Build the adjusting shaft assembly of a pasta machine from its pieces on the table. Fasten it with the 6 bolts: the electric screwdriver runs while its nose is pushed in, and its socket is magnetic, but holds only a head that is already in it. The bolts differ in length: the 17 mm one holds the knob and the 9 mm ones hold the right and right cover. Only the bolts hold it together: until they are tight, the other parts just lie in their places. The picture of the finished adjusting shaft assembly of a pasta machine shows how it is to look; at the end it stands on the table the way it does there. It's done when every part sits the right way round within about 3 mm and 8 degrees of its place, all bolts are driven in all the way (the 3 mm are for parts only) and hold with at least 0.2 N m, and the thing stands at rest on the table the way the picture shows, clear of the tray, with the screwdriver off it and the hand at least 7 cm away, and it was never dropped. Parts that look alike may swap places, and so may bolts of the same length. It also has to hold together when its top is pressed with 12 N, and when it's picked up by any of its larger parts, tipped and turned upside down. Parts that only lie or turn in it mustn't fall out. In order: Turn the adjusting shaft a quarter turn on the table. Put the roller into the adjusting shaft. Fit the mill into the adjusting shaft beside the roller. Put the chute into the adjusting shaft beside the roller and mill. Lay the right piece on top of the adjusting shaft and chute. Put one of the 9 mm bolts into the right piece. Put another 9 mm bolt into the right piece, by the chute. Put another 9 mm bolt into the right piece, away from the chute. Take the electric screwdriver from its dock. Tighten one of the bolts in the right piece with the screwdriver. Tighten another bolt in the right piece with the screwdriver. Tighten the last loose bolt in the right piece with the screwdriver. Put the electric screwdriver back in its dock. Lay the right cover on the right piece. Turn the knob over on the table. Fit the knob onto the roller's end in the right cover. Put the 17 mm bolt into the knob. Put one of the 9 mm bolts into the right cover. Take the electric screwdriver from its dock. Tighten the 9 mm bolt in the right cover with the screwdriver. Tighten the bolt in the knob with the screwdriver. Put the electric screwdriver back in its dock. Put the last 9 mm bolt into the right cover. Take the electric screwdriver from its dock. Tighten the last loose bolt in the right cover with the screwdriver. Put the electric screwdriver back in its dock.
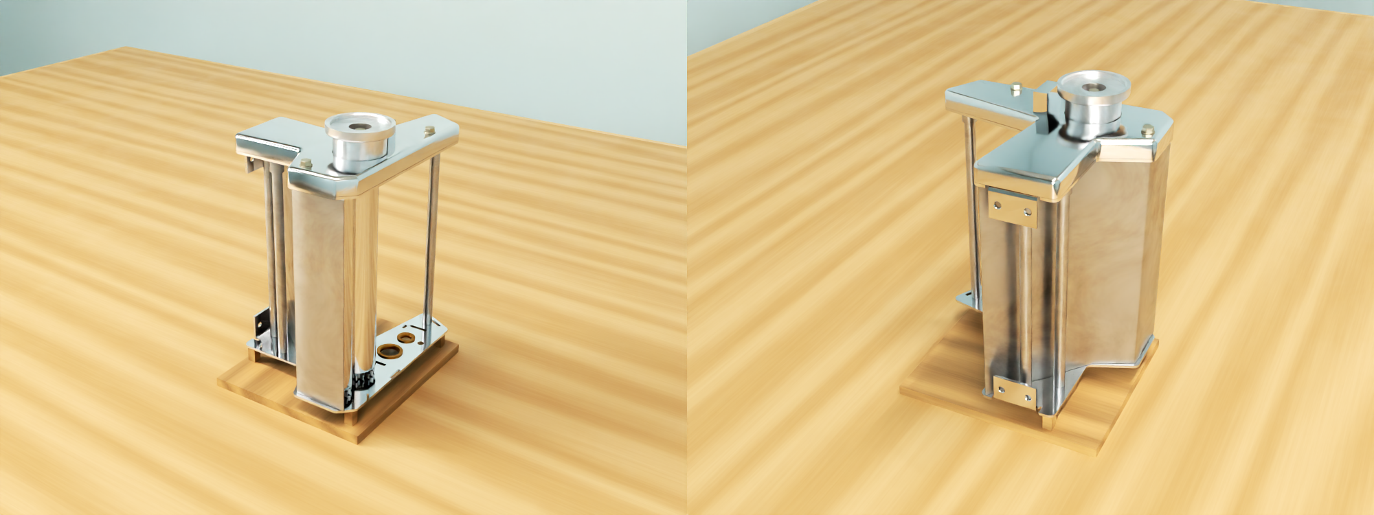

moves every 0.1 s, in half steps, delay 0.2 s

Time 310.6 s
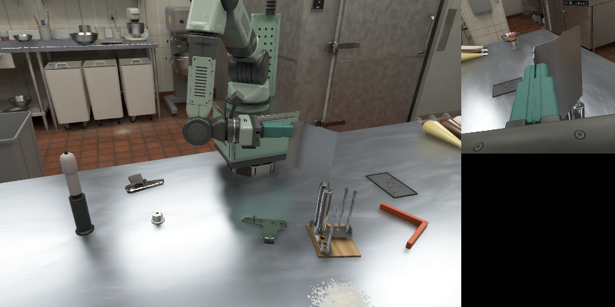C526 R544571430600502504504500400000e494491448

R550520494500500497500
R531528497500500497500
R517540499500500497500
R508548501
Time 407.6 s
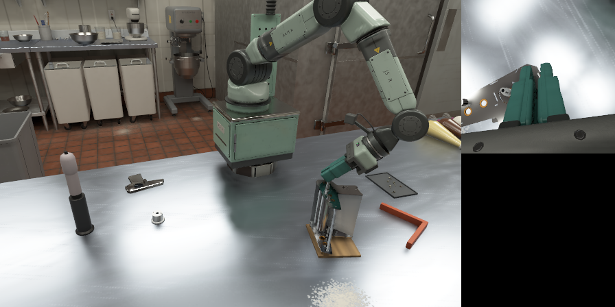C526 R565602427434572521531500595008e568500456

hold
R500502500
R500502500500498500500
R502502499
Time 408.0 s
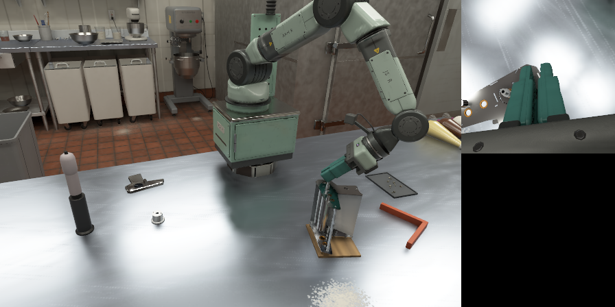C526 R565602427434572523533500595008e568500455

R502500499500496500500
R502502499500496500500
R500502500
hold
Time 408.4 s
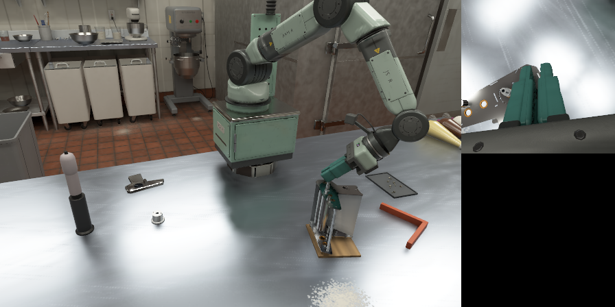C526 R565602427434572521531500595008e568500456

R500500500
hold
hold
hold
Re507500505
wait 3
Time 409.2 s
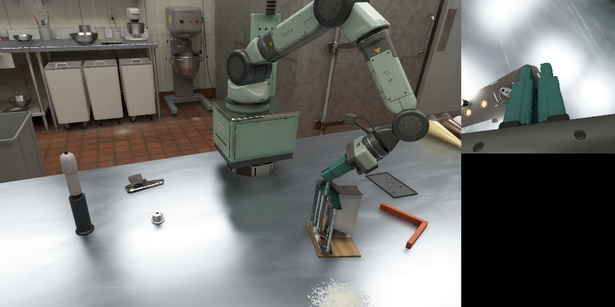C526 R565602427433572521530500595008e568500456

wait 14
R500502500500498500500
R500502500499498498500
hold
R497500500502498499500
hold
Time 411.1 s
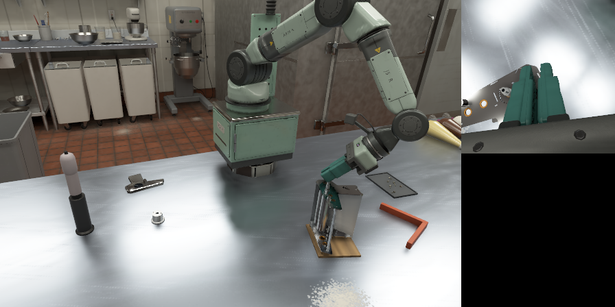C526 R565602427433572520530500596008e569499457

R497502500500498500500
R499502498
R500502497500502500500
R502500499
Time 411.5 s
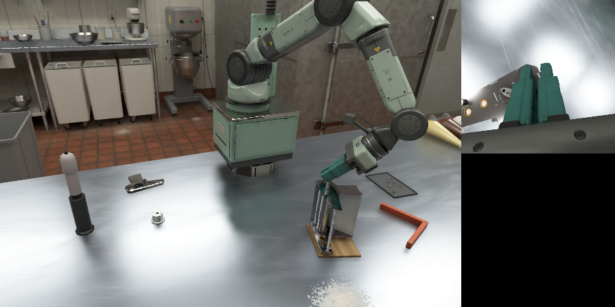C526 R565602427434572520528500596008e568499457

R501502502500502500500
R503502503500504500500
hold
R498500501500504500500
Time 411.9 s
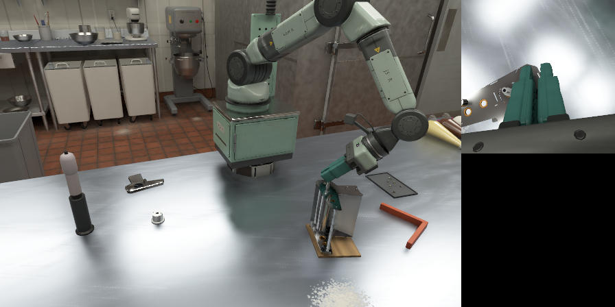C526 R565602426434572521530500596008e568499456

hold
R497502500
R499502498500502500500
R502502499
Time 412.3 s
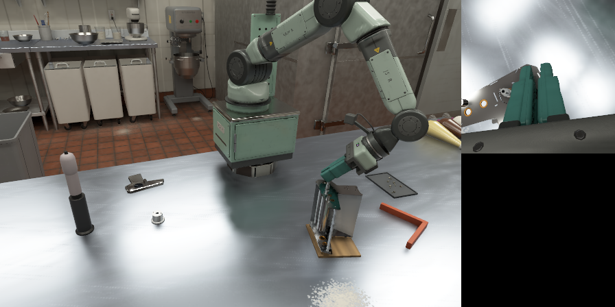C526 R565602427434572522532499595008e568500456

hold
hold
R501500502499498498500
R500500503499496498500
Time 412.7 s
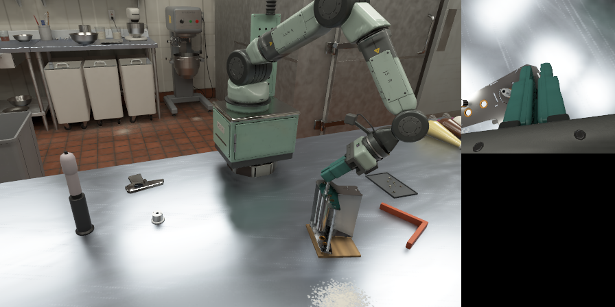C526 R565602427434572523533499594008e568500456

R498502501
hold
R499500498
hold
